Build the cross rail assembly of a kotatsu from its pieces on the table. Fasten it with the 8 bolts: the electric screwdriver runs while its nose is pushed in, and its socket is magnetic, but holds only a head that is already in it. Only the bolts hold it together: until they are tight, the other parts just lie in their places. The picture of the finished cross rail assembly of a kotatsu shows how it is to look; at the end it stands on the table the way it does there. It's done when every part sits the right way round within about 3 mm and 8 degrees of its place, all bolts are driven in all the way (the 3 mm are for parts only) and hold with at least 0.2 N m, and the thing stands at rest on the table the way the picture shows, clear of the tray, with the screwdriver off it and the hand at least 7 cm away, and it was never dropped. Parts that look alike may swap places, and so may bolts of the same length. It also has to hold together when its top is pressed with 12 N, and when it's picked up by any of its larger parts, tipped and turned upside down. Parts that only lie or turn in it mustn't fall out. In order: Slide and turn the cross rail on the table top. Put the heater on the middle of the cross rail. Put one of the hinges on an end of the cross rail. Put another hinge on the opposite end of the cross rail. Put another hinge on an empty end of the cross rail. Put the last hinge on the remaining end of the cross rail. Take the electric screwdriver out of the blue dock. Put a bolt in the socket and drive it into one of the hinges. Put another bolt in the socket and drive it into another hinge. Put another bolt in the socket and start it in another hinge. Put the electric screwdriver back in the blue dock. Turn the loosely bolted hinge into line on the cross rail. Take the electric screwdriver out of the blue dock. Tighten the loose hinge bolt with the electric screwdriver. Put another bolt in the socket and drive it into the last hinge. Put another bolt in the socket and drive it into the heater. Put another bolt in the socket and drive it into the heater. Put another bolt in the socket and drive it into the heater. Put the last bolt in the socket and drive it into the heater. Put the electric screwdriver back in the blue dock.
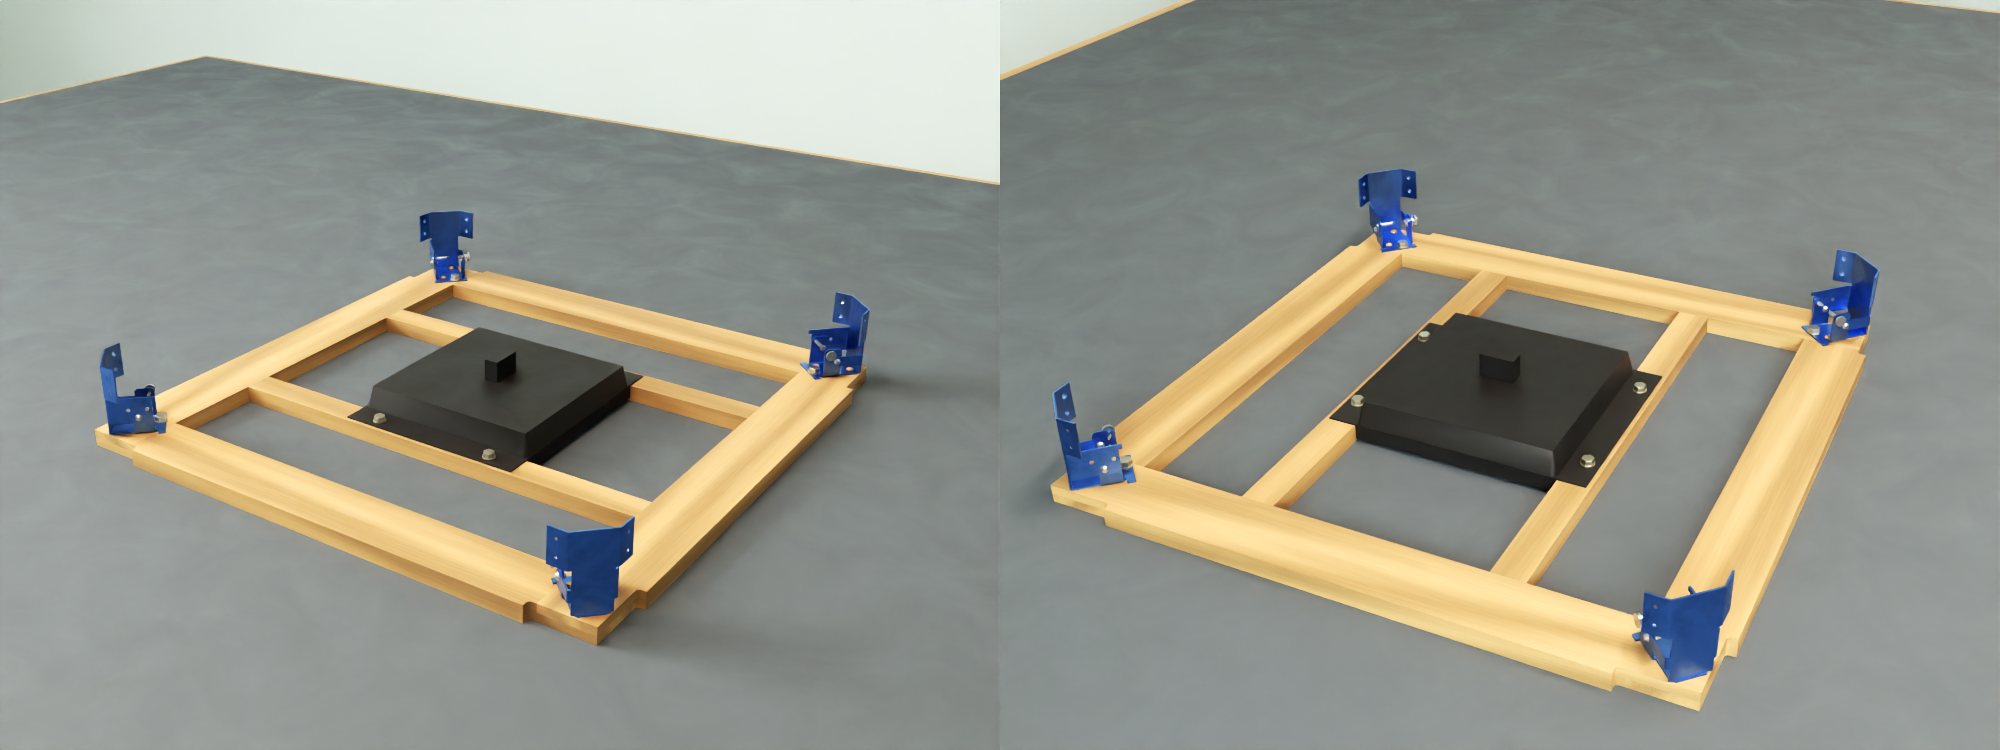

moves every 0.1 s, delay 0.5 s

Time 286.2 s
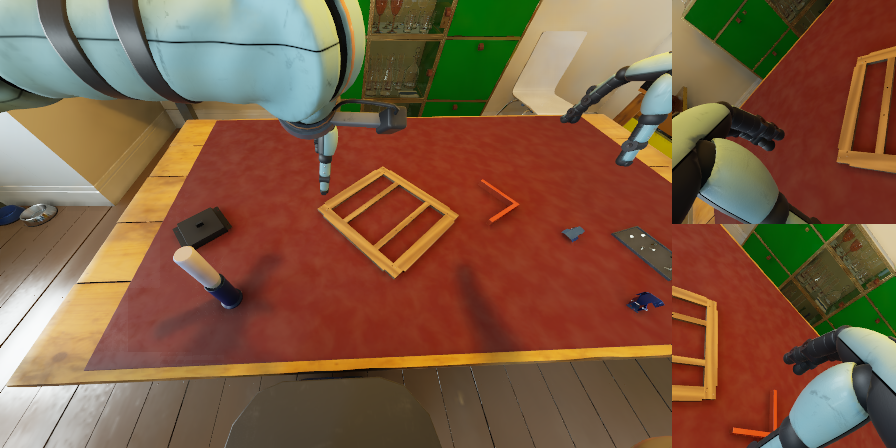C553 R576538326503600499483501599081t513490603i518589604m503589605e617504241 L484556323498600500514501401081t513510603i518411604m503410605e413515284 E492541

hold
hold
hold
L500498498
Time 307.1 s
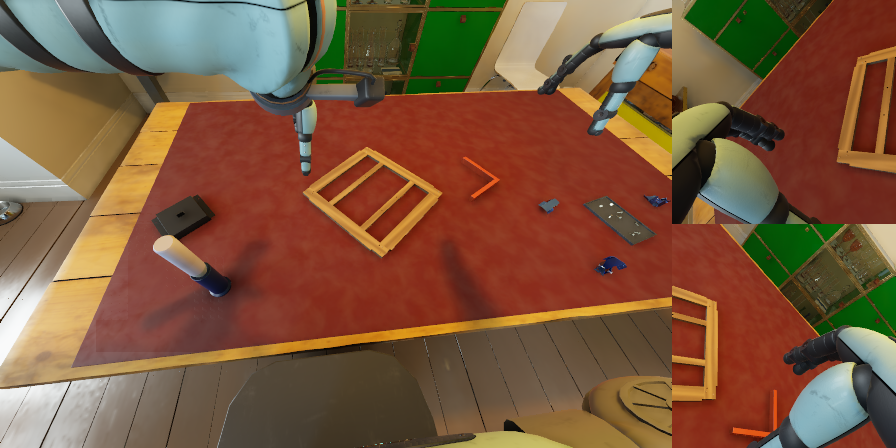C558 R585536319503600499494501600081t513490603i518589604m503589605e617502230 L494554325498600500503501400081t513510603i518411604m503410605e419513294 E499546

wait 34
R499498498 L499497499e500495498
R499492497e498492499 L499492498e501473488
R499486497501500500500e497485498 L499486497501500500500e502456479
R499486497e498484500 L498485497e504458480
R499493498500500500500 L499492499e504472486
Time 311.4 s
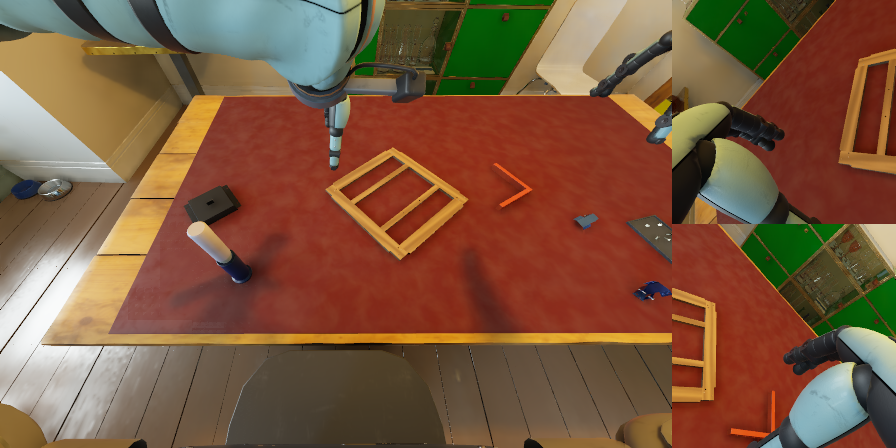C557 R587536318503600499496501600081t513490603i518589604m503589605e616500228 L496554327498600501501501400081t513510603i518411604m503410605e422501290 E500546

hold
hold
hold
hold
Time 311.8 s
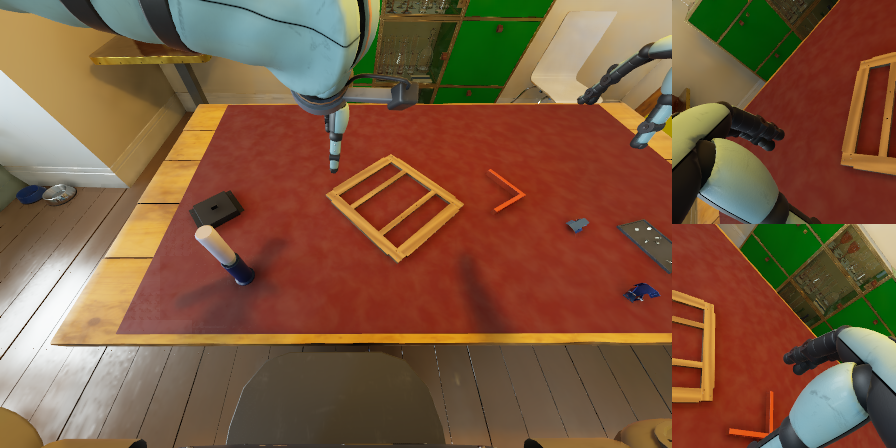C557 R587538320503600499496501600081t513490603i518589604m503589605e616502230 L496556329498600500501501400081t513510603i518411604m503410605e423500290 E500546

hold
hold
hold
hold
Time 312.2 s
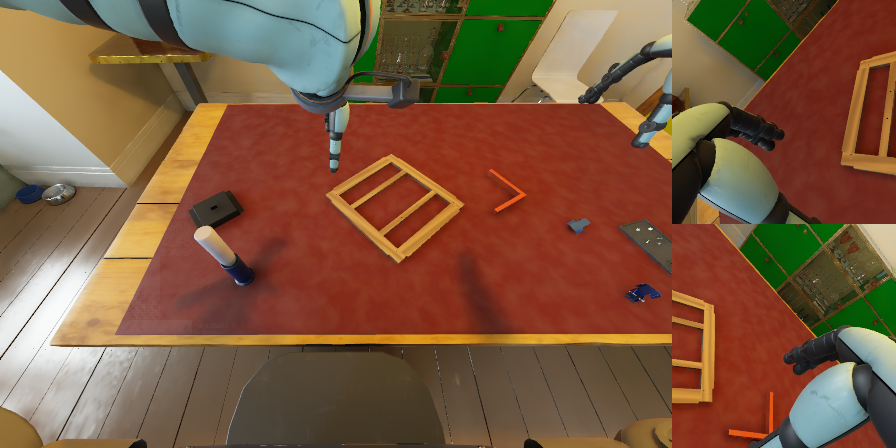C557 R587538320503600499496501600081t513490603i518589604m503589605e616502230 L496555328498600501501501400081t513510603i518411604m503410605e423500290 E500546

hold
hold
hold
hold
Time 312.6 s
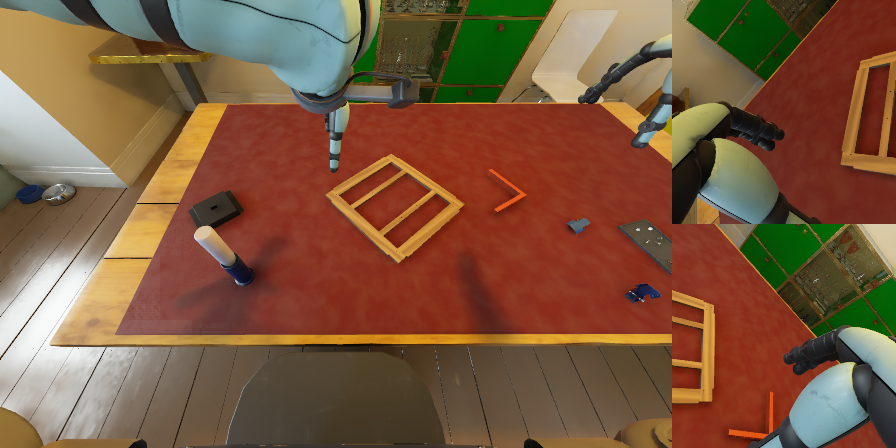C557 R587538320503600499496501600081t513490603i518589604m503589605e616502230 L496556328498600501501501400081t513510603i518411604m503410605e423500290 E500546

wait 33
L498495499
L495492499500501499500
L485496498500504499500
L473502498500507500500
L462506499500509500500
L455509501500510500500
L454510500500511500500
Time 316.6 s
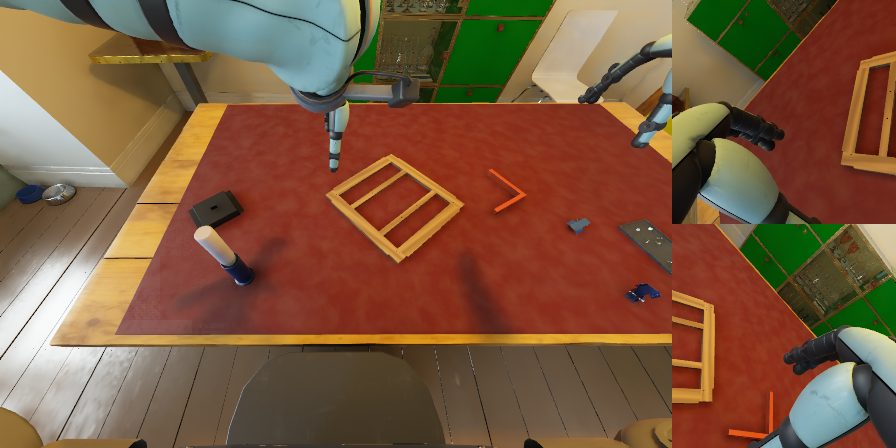C557 R587538320503600499496501600081t513490603i518589604m503589605e616502230 L496554328498600501501501400081t513510603i518411604m503410605e421499289 E500546

L455511499500512500500
L456511498500512500500
L455511498499511500500
L454511498499511501500
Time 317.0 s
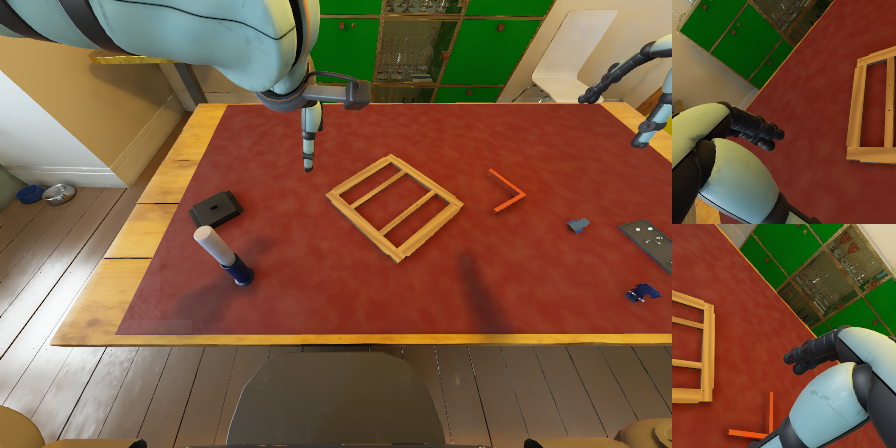C557 R587538320503600499496501600081t513490603i518589604m503589605e616502230 L483556328499600501489501401081t513510603i518411604m503410605e403506285 E500546

L454512498500512501500
L455512498500512500500
L456511498500511500500
L461510499500510500500
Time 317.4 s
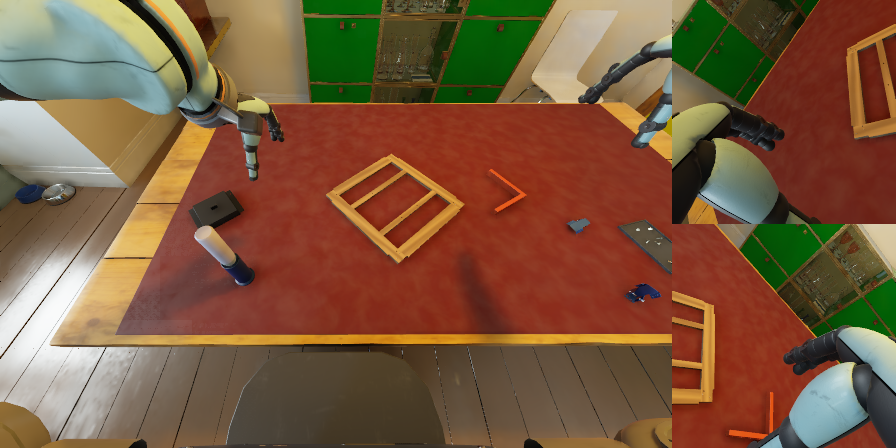C557 R588538320503600499496501600081t513490603i518589604m503589605e617502230 L464562327499600502471501404081t513510603i518411604m503410605e384516273 E500546

L466508499500509500500
L475505499500506501500
L485502498500504501500
L493500498
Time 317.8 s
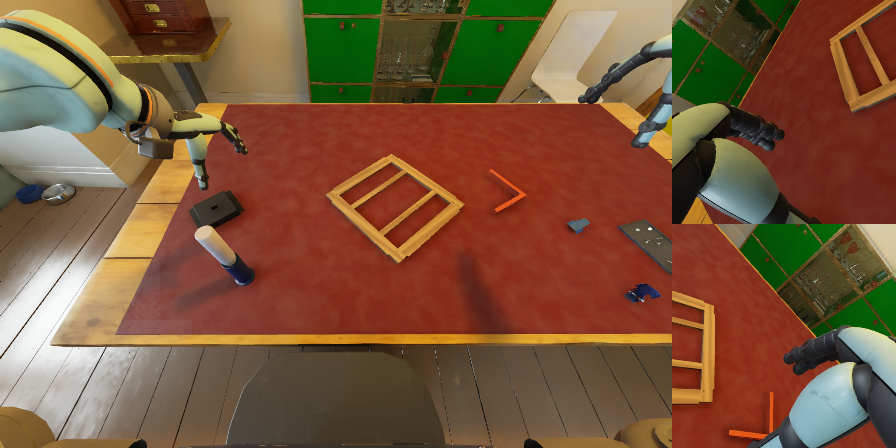C557 R588538320503600499496501600081t513490603i518589604m503589605e617502230 L444568326500600502455501411081t513510603i518411604m503410605e372522256 E500546

hold
hold
hold
hold
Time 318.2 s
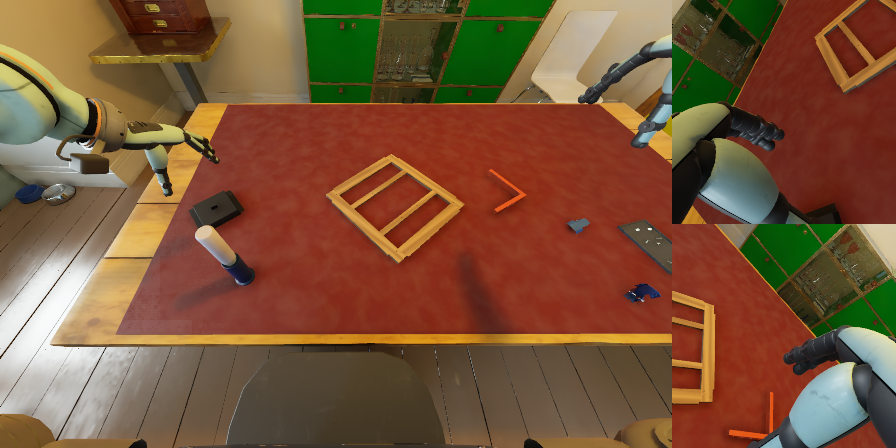C557 R588538320503600499496501600081t513490603i518589604m503589605e617502230 L431571326500600502445501417081t513510603i518411604m503410605e369523248 E500546

hold
R501498499
R504497501501500502500
R509497505503500506500e513518505
R512499510504500508500e520530510
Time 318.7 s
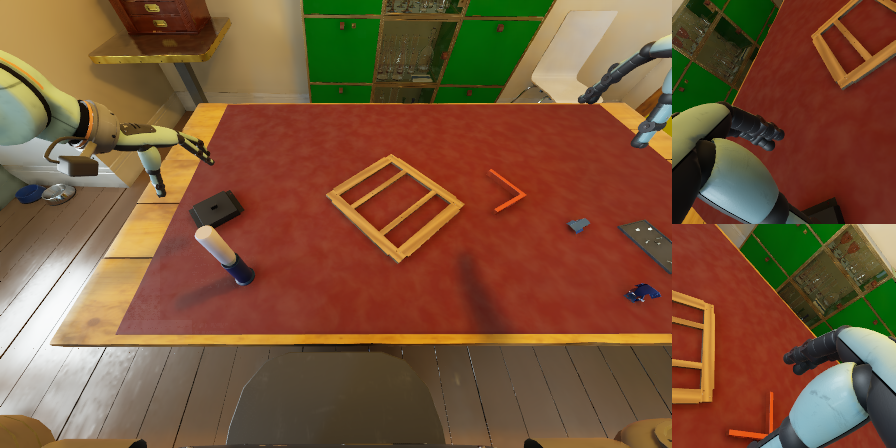C557 R588538320503600499496501600081t513490603i518589604m503589605e617502230 L430571326499600502444501417081t513510603i518411604m503410605e369523248 E500546

R512502516504499510500e521537517
R507506522504497512500
R497510528503494512500e516546536
R483512534501491511500e510549550
R464513541500488508500e498543562
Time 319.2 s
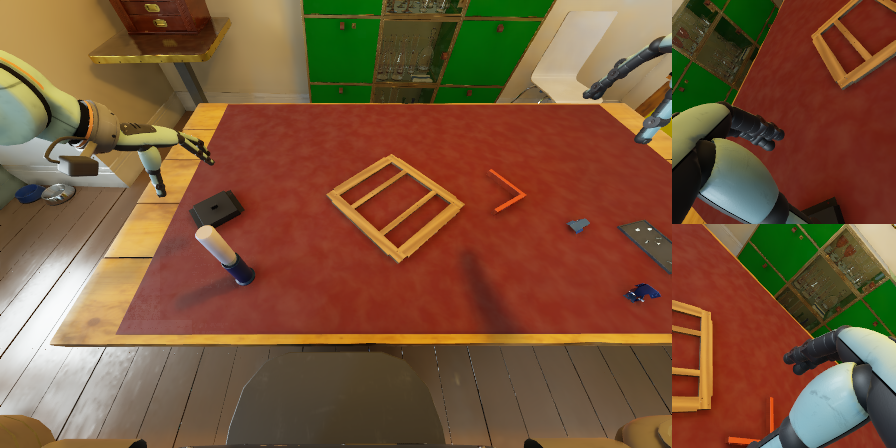C557 R591537323495600503496497600081t513490603i518589604m503589605e622509232 L430571326500600502444501417081t513510603i518411604m503410605e369523248 E500546

R446512543500485504500e484533568
R430508540501482500500e471521570
R417503533501481496500
R411496525502481492500e451499563
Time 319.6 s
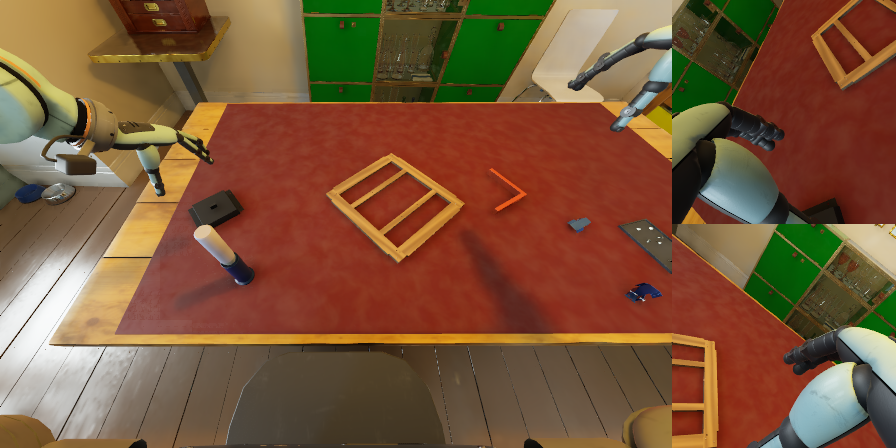C557 R589541336476597504488493599081t513490603i518589604m503589605e628528248 L430571326499600502444501417081t513510603i518411604m503410605e369523248 E500546

R412491516503482490500
R419490506505484488500e446483542
R431490499506486488500
R446490496505489489500e459483521
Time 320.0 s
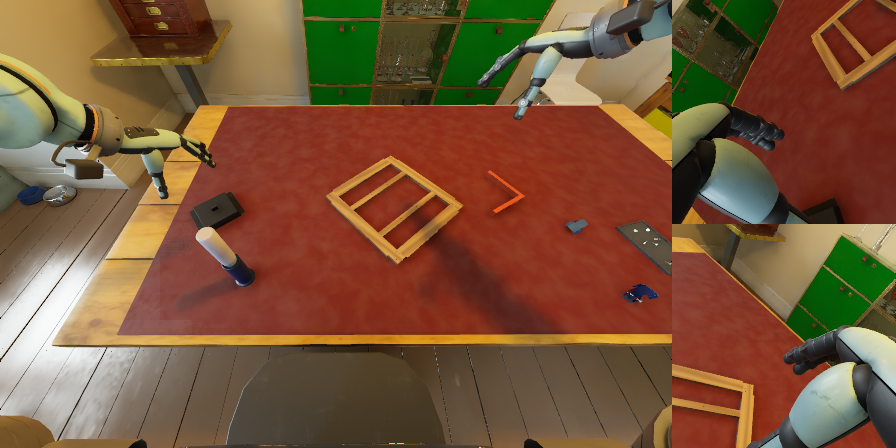C557 R555546355477597495458495591081t513490603i518589604m503589605e615539278 L430572326499600502444501417081t513510603i518411604m503410605e369523247 E500546

R462493496504492492500 Le501500503
R479496497503496496500
R493496497502499499500
hold
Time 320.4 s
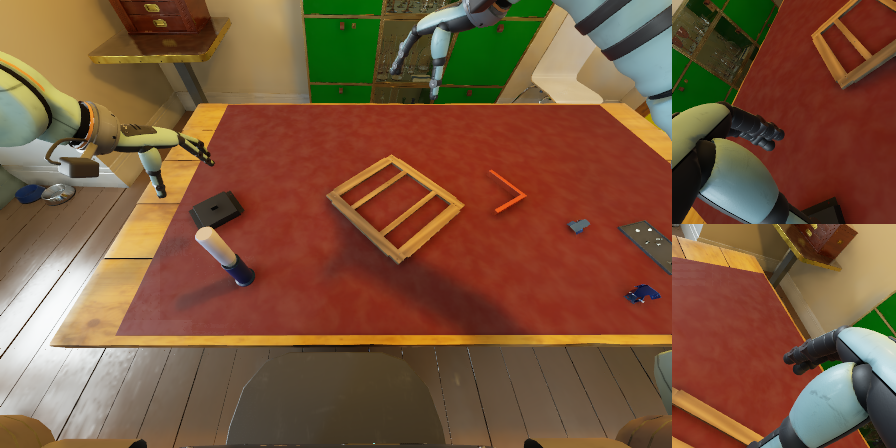C557 R525543358494600497439499579081t513490603i518589604m503589605e592532297 L430572326499600502444501417081t513510603i518411604m503410605e369523247 E500546

hold
hold
hold
hold
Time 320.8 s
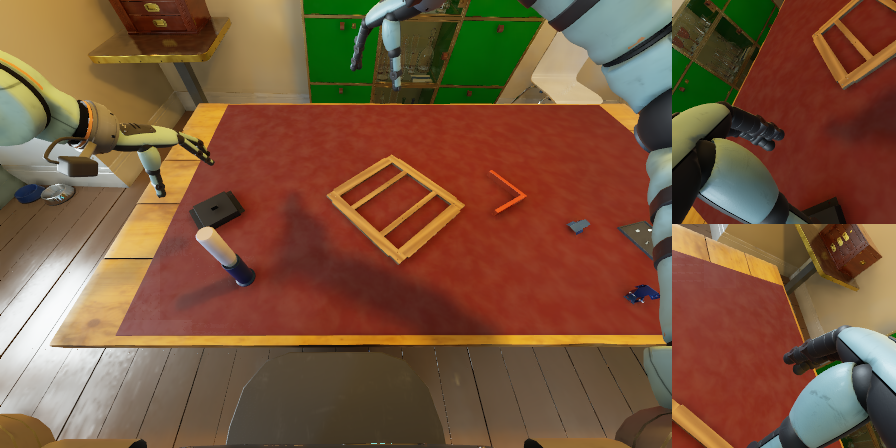C557 R514542357503600501433501574081t513490603i518589604m503589605e584527300 L430572326500600502444501417081t513510603i518411604m503410605e369523247 E500546

Rt500501500i500499500m500499500
R501502500t500506501i500494501m500493500
R501508502t500511501i500488501m500488500
R501519505t500515501i500486501m500488500
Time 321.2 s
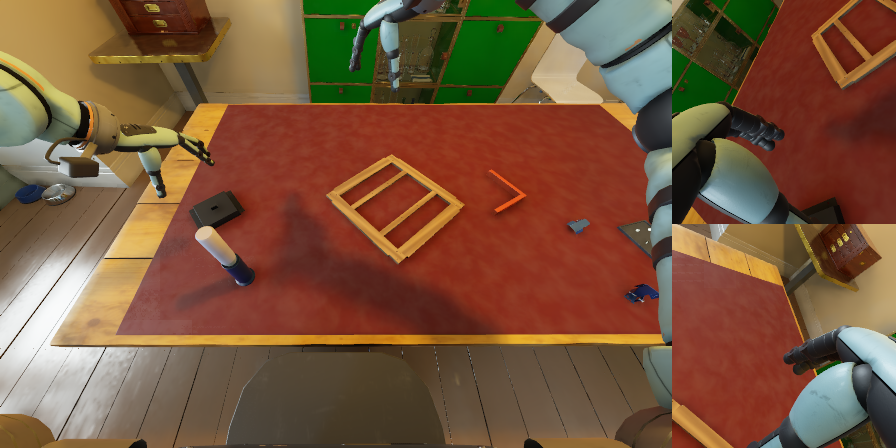C557 R514541357503600501433501575081t513490603i518589604m503589605e584527300 L430572326500600502444501417081t513510603i518411604m503410605e369523247 E500546

R500531508t500513500i500488500m500488500
R499539510t500505500i500498500m500498500
R499544511t501515500i500491500m500494500
R498547512t501527496i500483498m500489499
R497548514i500482498
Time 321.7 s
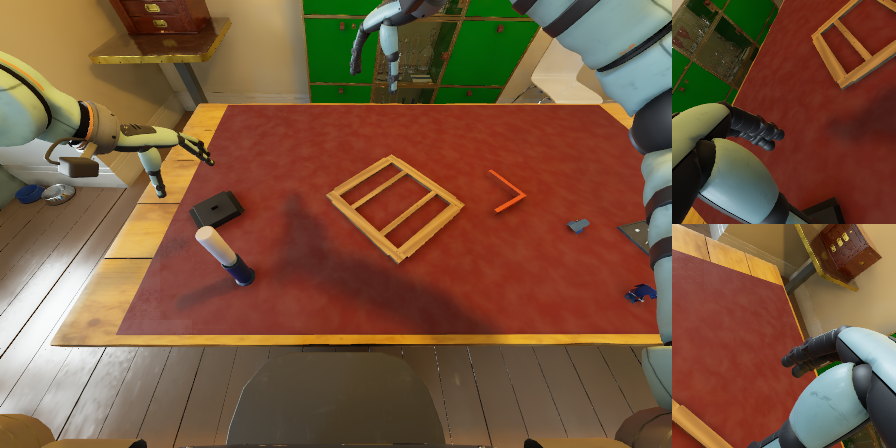C557 R514544358503600501433501575071t513497604i518580605m503581605e584530301 L430572326500600502444501417081t513510603i518411604m503410605e369523247 E500546

R496548515t499492500i500504500m500499500
R497548515t499482502
R497547515
R498547514
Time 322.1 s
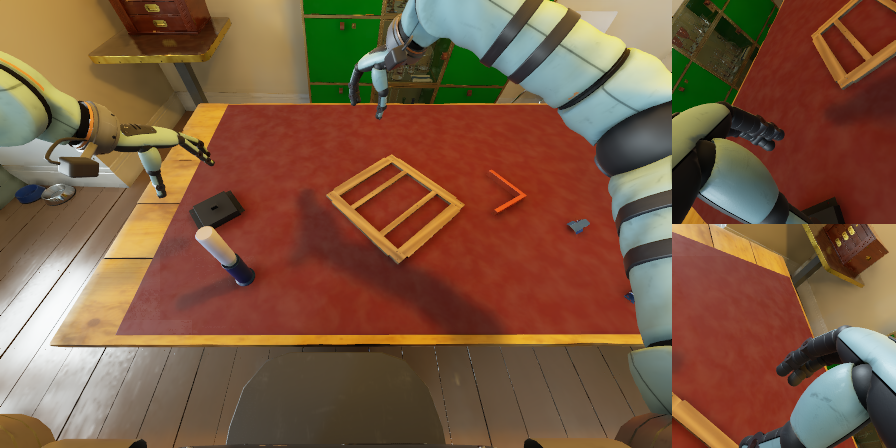C557 R512566364503600501433501575041t513516605i518567606m503571605e583541303 L430572326500600502444501417081t513510603i518411604m503410605e369523247 E500546

R498547514m500501500
R498546515
R499542513
R499536509
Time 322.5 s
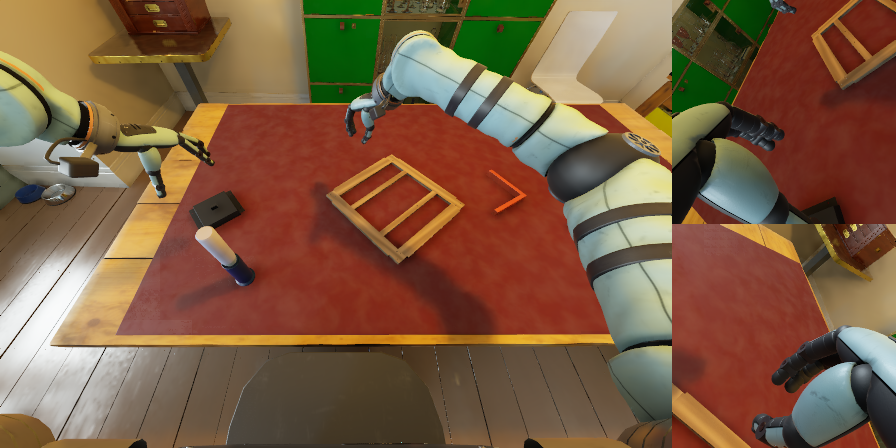C557 R511585371503600500433502574043t513513605i518568606m503569605e577554304 L430572326500600502444501417081t513510603i518411604m503410605e369523247 E500546

R500531505
R500528502
R500522500501500500500
R501515498
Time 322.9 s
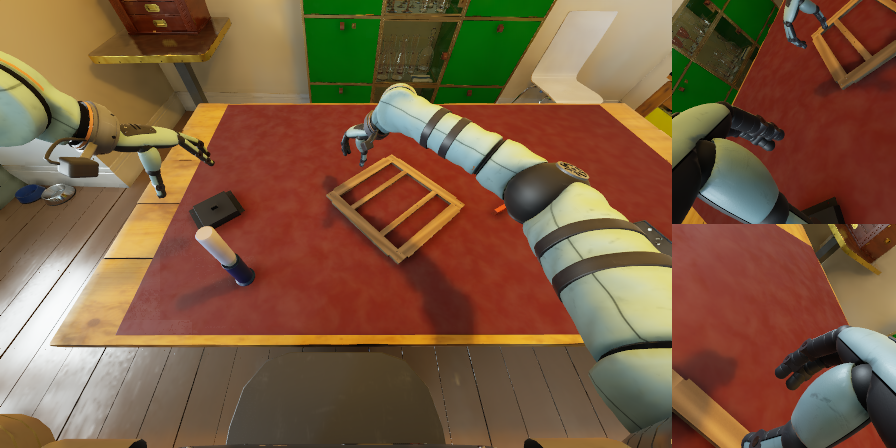C557 R509607377503600500433502574050t512508605i518570606m503570605e568564304 L430572325500600502444501417081t513510603i518411604m503410605e369523247 E500546

R501508498
hold
R501498498
hold
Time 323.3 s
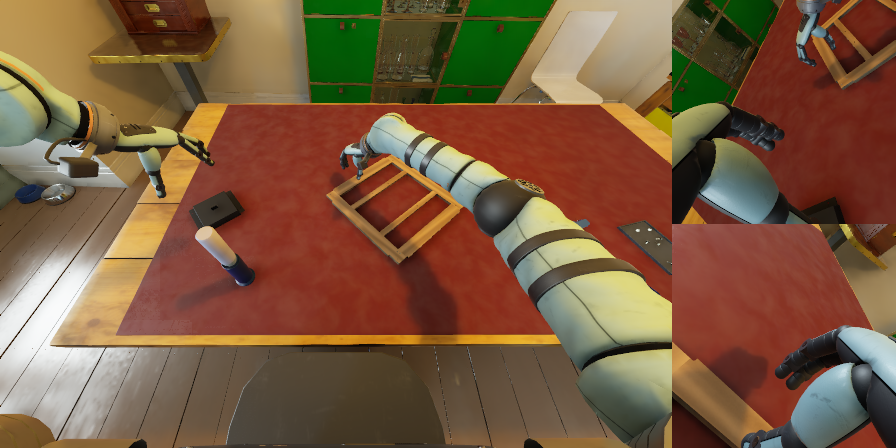C557 R509621380503600501433501574050t513508605i518570606m503570605e562571303 L430572325500600502444501417081t513510603i518411604m503410605e369523247 E500546

hold
hold
hold
hold
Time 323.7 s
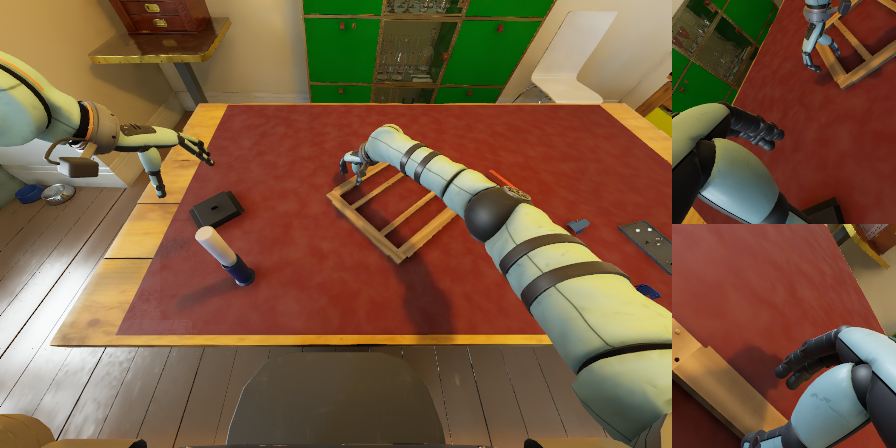C557 R509625380503600501433501574050t513508605i518570606m503570605e561572302 L430572325500600502444501417081t513510603i518411604m503410605e369523247 E500546

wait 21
R501501498
R501505497
R501507497
R501507497
R501506497
R501504498
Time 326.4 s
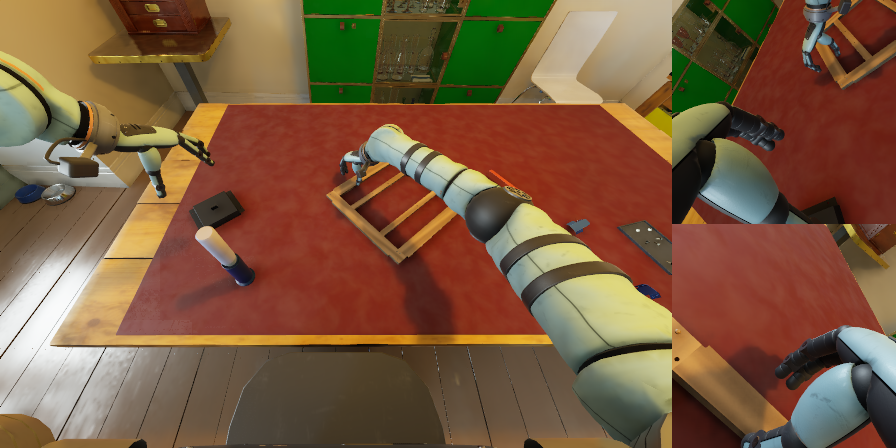C557 R509625380503600501433501574050t513508605i518570606m503570605e561572302 L430572326500600502444501417081t513510603i518411604m503410605e369523247 E500546

R501502498
hold
hold
Rt500503500i500497500m500497500
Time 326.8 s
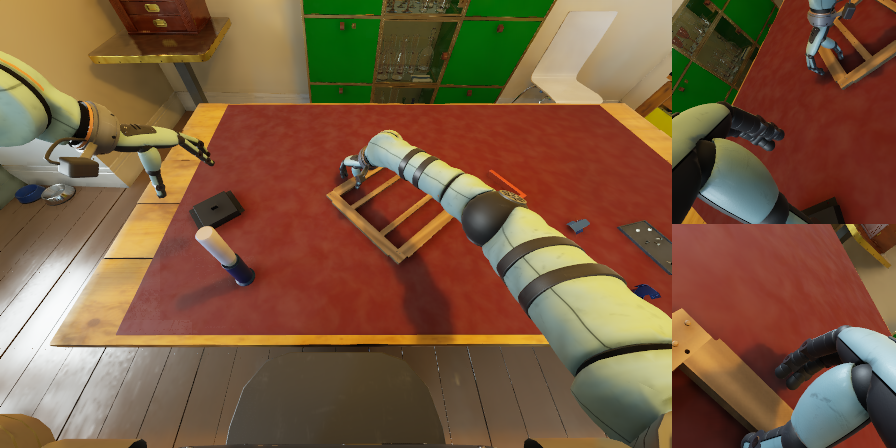C557 R509629379503600501433501574050t513508605i518570606m503570605e560574302 L430572325500600502444501417081t513510603i518411604m503410605e369523247 E500546

Rt500505500i500495500m500495500
hold
Ri500495500m500495500
Rt500505500i500495500m500495500
Rm500495500
Ri500495500m500495500
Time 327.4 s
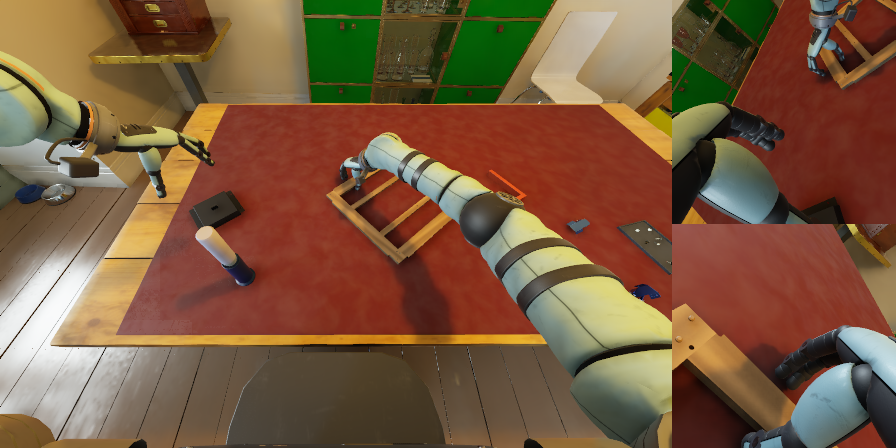C557 R509630379503600501433501574048t512509605i518570605m503569605e560574302 L430572326500600502444501417081t513510603i518411604m503410605e369523247 E500546

Rt500505500i500495500m500495500
Ri500494500m500495500
R501500498500499499500t500505500m500495500
Rt500506499i500493499m500495500
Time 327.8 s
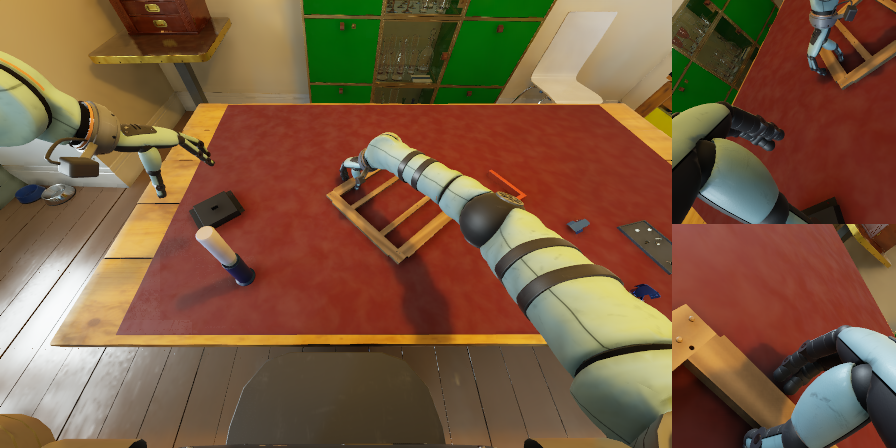C557 R509630379503600501433501574040t512512605i518566606m503563605e560574302 L430572326500600502444501417081t513510603i518411604m503410605e369523248 E500546

R502500498500500500500t500500499i500493500m500501500
Rm500501500
Ri500494500
Ri500492499
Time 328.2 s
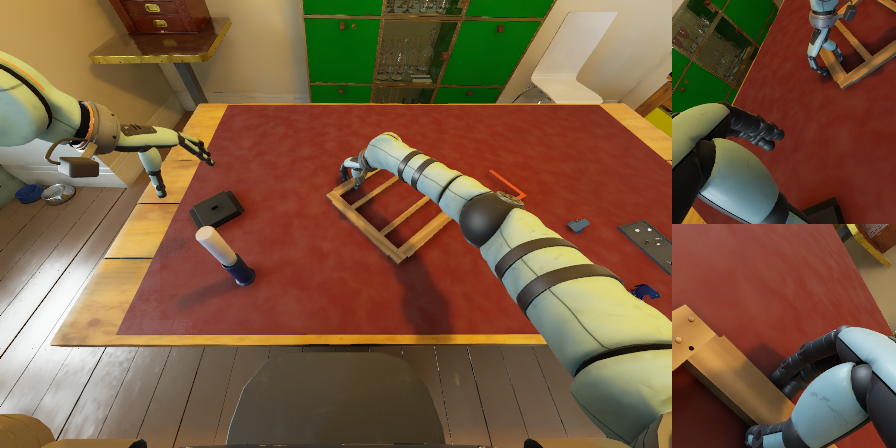C557 R509630380503600501433501574034t512514605i518564606m503558605e560574302 L430572326500600502444501417081t513510603i518411604m503410605e369523248 E500546

hold
Ri500491499
Rt501504500i500495499m500498499
Rt501509499i500493498m500497499
Rt501514498i499490496m500495498
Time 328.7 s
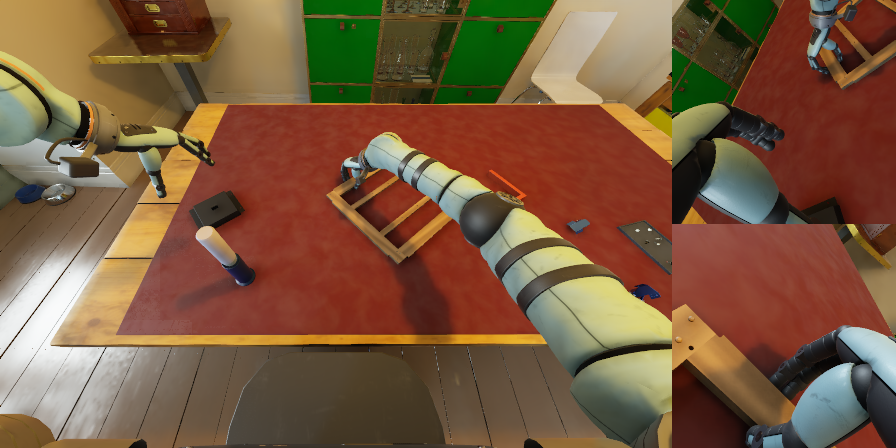C557 R509629380503600501433501574032t512513604i518557606m503558606e560574302 L430572326500600502444501417081t513510603i518411604m503410605e369523247 E500546

Ri499490497m500496499
Rt501513498i499489497m500496499
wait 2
R501500495500499500500
R501500489500497500500
R502500482500494499500t501510498i500490497m500496499
R502499475499491499500t501510498e524504497
R502499470499489500500
R502499468499488500500
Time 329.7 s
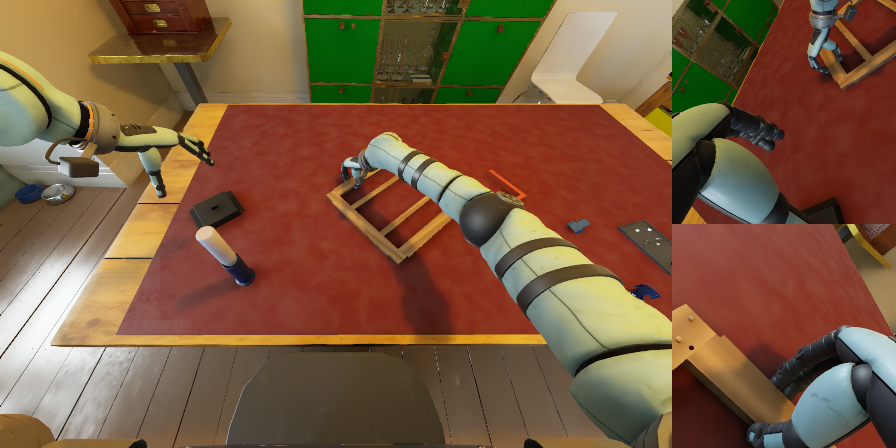C557 R509630379503600501433501574025t513518604i517554605m503556605e561574302 L430572326500600502444501417081t513510603i518411604m503410605e369523247 E500546

R501499468499488500500t501511498m500496499
R501499468499488500500
R502500469499488500500i500491498
R502500470499487501500
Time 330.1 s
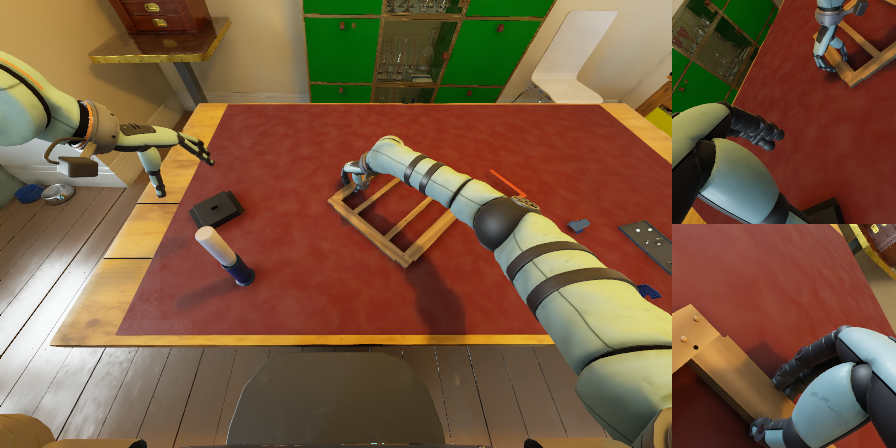C557 R509629371503600502425501566023t513519604i517553605m503555605e572575300 L430571325500600502444501417081t513510603i518411604m503410605e369523247 E500546

R501500471499487500500
R501500470499487500500
R501499470499487500500
R501499470500488500500t501513498i499490497m501495499
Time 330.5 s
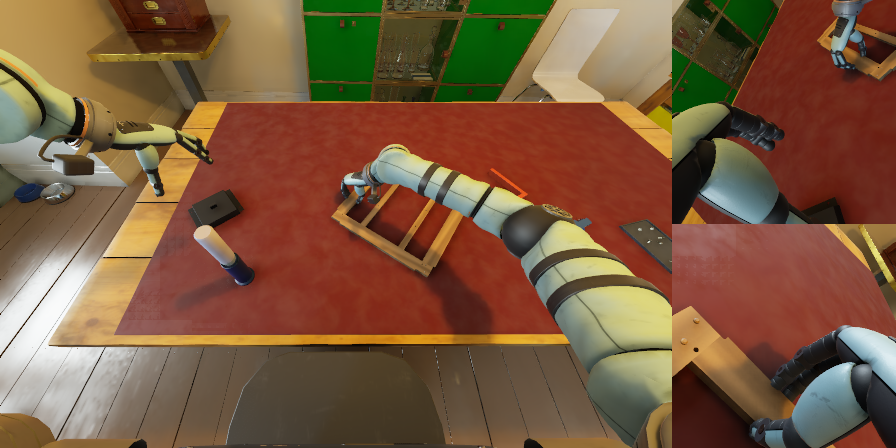C557 R510629358503600503415501552023t513519604i518553605m503554605e581577296 L430571325500600502444501417081t513510603i518411604m503410605e369523247 E500546

R501500472500489500500
R501499478499491500500t501513497
R501499485499494500500
hold
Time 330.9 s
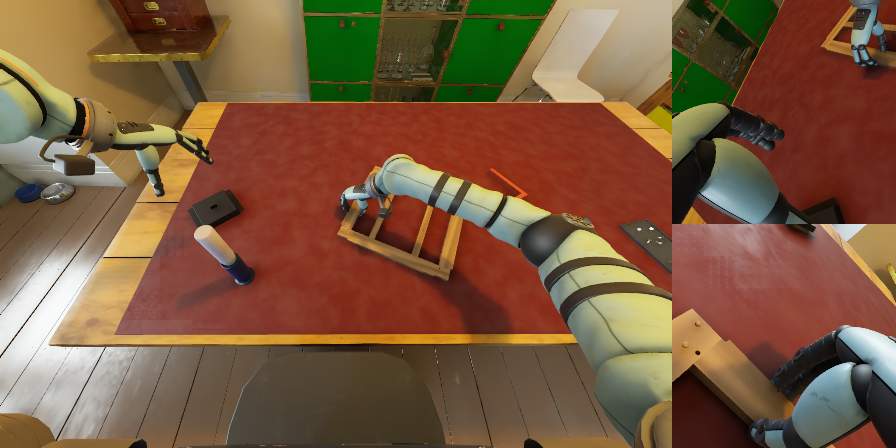C557 R510629346502600503406501534022t513518604i518553606m503554605e587578293 L430571325500600502444501417081t513510603i518411604m503410605e369523247 E500546

hold
R500499499
hold
hold
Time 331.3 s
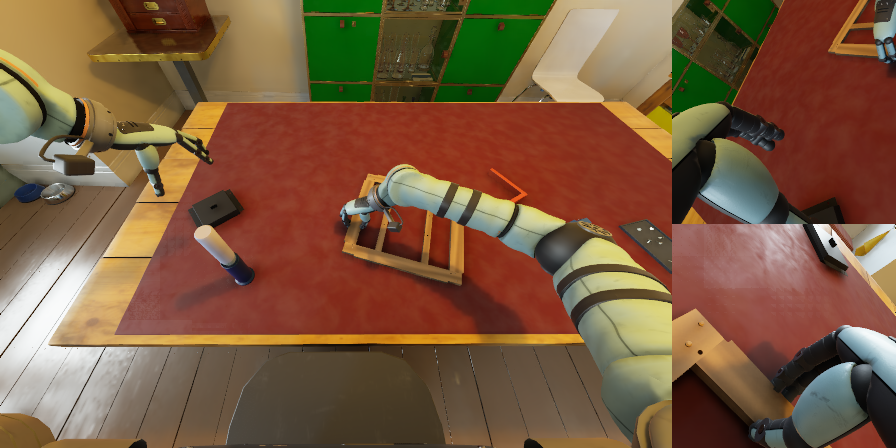C557 R511629336502600503402501520022t513518605i517552606m504553605e591579290 L430571325500600502444501417081t513510603i518411604m503410605e369523247 E500546

R500500499t500507499i500495499m500498499
R500499499t500501500i500500501m500500501
Rt500499500i500501500m500501500
Rt500499500i500502500m500502500
Rt500498500i500503500m500503500
Rt500498500i500504500m500504500
Rt500492500i500515500m500511500
Rt500489500i500522499m500514500
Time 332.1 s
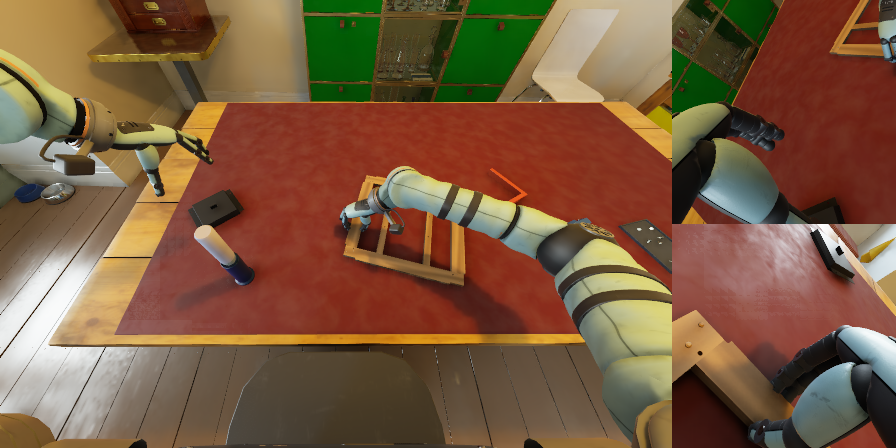C557 R511629335502600503402501519024t512516605i517552606m504553606e591579290 L430571325500600502444501417081t513510603i518411604m503410605e369523247 E500546

Rt500492500i500523498m500513500
Rt500498500i501517498
Ri501502500m500506500
Ri500495501
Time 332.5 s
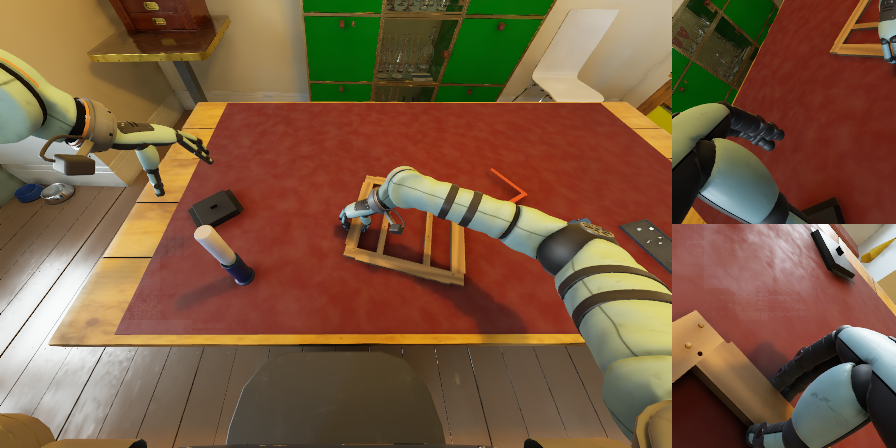C557 R511629335502600503402501519031t512513605i517556605m504558606e591579290 L430571325500600502444501417081t513510603i518411604m503410605e369523247 E500546

R501496499i500493501
R501492499i500495501m499503500
R500486499m499500500
R500481500m500499500
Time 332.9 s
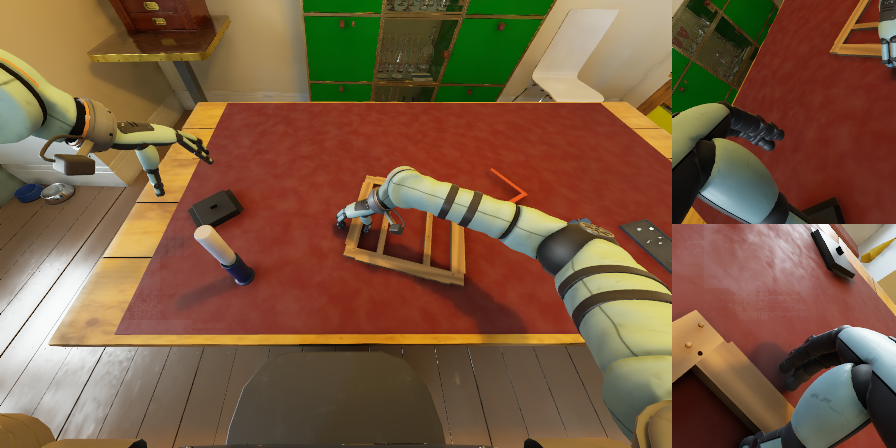C557 R511629335502600503402501519055t512507605i518578604m504569605e591579290 L430571325500600502444501417081t513510603i518411604m503410605e369523247 E500546

R501475499m500498500
R501469499
R500470499m500499500
R501479499
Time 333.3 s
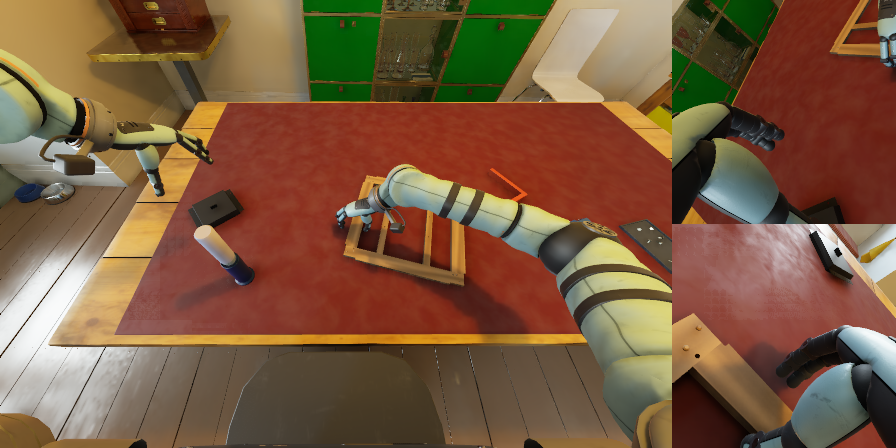C557 R511626335502600503402501519052t512507605i518571605m503573605e592577291 L430571325500600502444501417081t513510603i518411604m503410605e369523247 E500546

R501489498
R501495499
hold
hold
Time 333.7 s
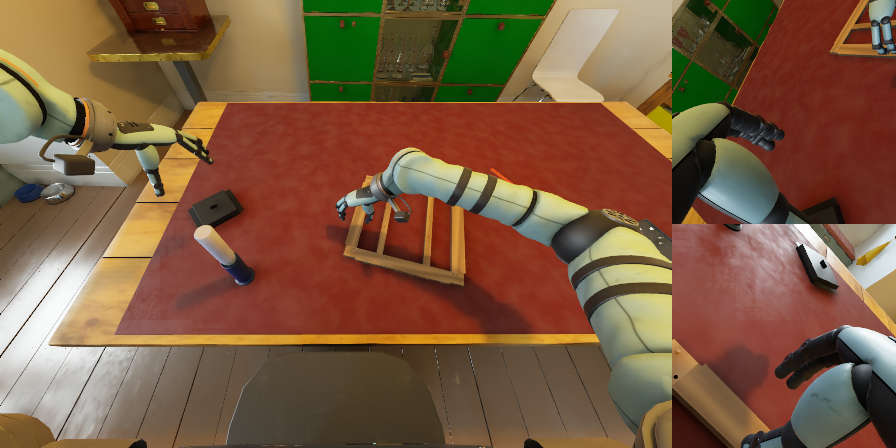C557 R511614335502600503402501519051t512507605i518570606m503571605e593571293 L430571325500600502444501417081t513510603i518411604m503410605e369523247 E500546

hold
hold
hold
hold
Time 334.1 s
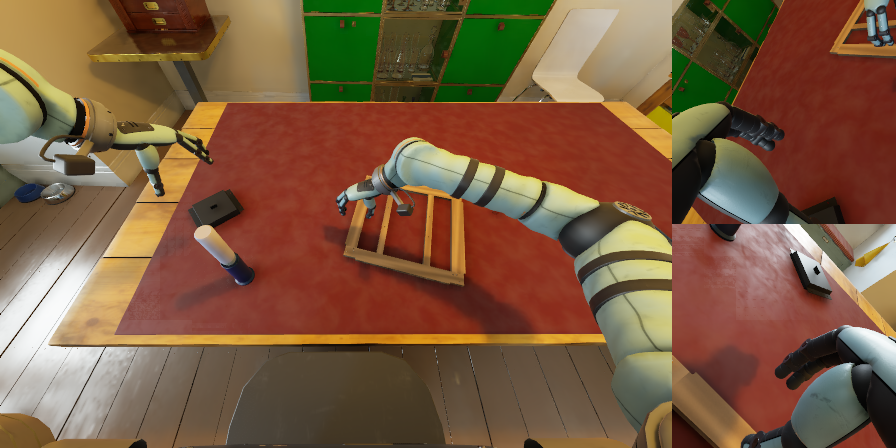C557 R511612335502600503402501519051t512507605i518570606m503571605e594569293 L430571325500600502444501417081t513510603i518411604m503410605e369523247 E500546

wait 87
Li499500500m500508500
Li497500500m500529494
Li496500500m501547476
Li496500500m502543464
Lm502525466
hold
Lm500502492
Lm500501495
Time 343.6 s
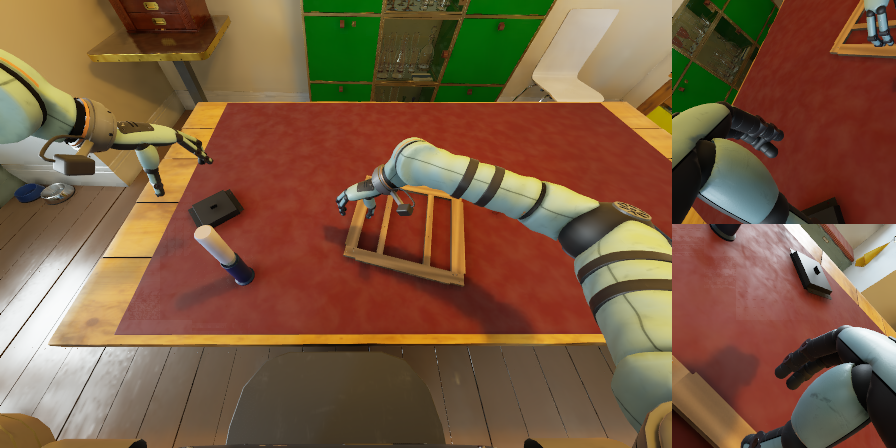C557 R511612335502600503402501519051t512507605i518570606m503571605e594569293 L430571325500600502444501417073t513510603i515411604m503438599e369523247 E500546

hold
hold
Rt500498500i499504500m500494498
Rt500492500i497510500m501478488
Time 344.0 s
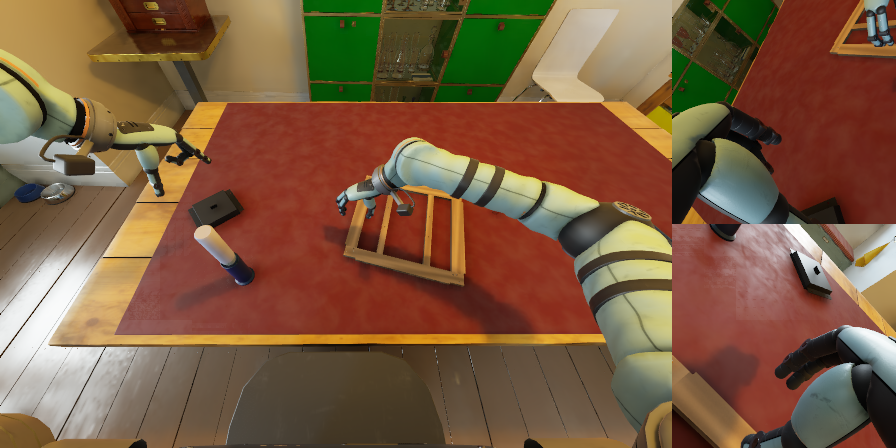C557 R511612335502600503402501519051t512507605i518570606m503571605e594569293 L430571325500600502444501417060t513511603i513412604m505463566e369523247 E500546

Rt500486499i496515499m501469473
Rt501484498i496515498m502473462
Rm501486469
hold
Rm500499493
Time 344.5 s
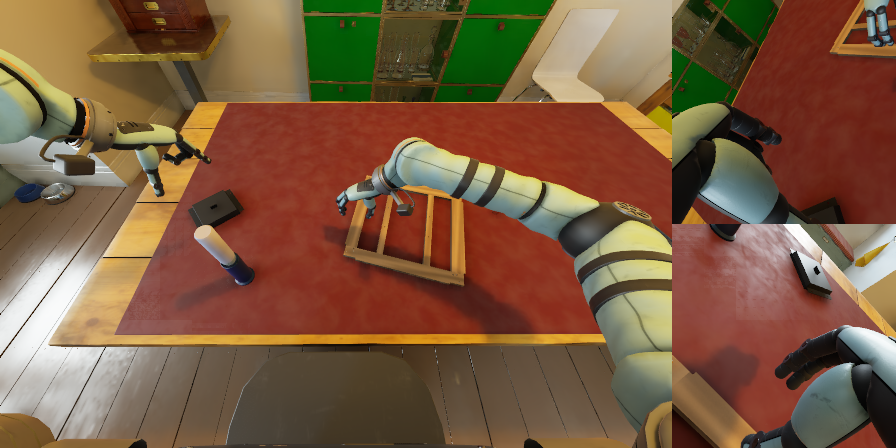C557 R511612335502600503402501519051t512507605i517572606m503568604e594569293 L430571325500600502444501417060t513511603i513412604m505463563e369523247 E500546

Rt500499500
Rm500500499
B500504503
B502515513
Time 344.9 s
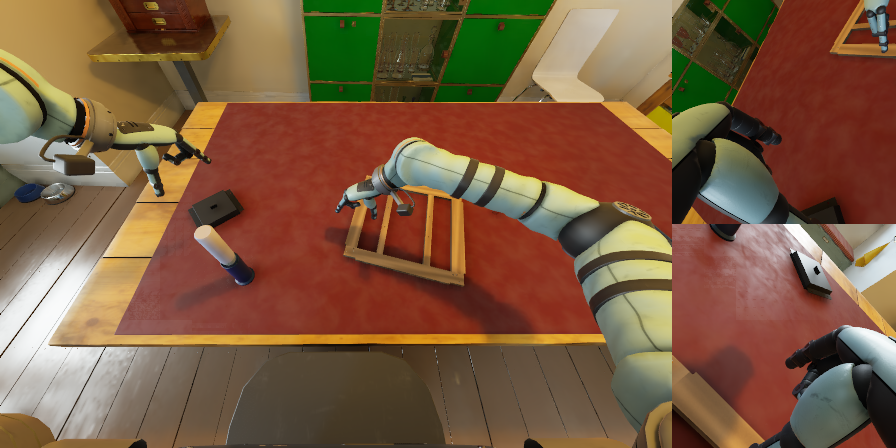C557 R511612335502600503402501519059t513491603i513589604m505537566e594569293 L430571325500600502444501417060t513511603i513412604m505463563e369523247 E500546

B504529525
B504539532
B504539532
B503529525
